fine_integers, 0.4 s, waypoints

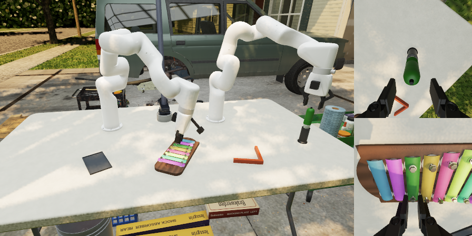R 371 30 825, -10 -19 -98, 85 -53 2, 17. L 422 696 982, 0 0 -100, 87 50 0, 60. Camera 1308 -144 1360, -90 16 -41, 17 99 0
37102,3032,82501,26394,14506,-2664,1678,42243,69604,98233,-15768,-27158,13,5982

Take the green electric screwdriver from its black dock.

36723,3544,84080,26726,11775,-284,0,42057,69487,94393,-15775,-27164,-14,5982
